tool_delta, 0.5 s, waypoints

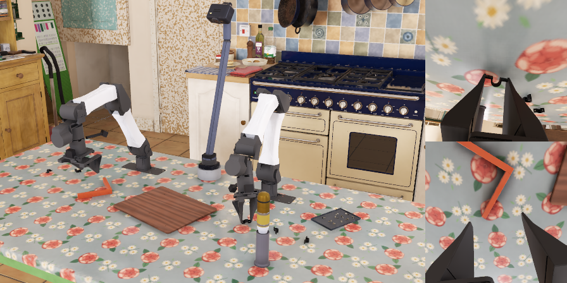R -471 720 1830, 4 100 8, 88 1 -47, 75. L 108 821 1603, 8 88 -46, 98 1 19, 32. Camera 1600, 0 32 95, 100 1 0

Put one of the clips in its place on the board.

R500500500 L505501503500476501499
